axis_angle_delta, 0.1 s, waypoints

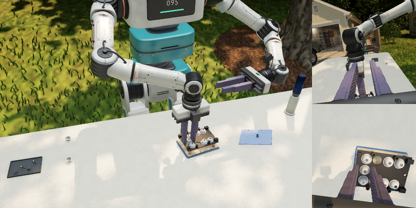R 464 -52 47, -1 1 -100, -3 100 1, 27. L 432 88 234, 1 -100 0, -100 -1 0, 30. Base. Camera 1190 -456 831, -75 28 -60, 35 94 0

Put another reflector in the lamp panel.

right position: 0.0 0.0 -0.1; rotation: -0.69 -0.72 0.01 0.7
left position: 0.0 0.0 -0.1
base: 0.0 0.0 0.0
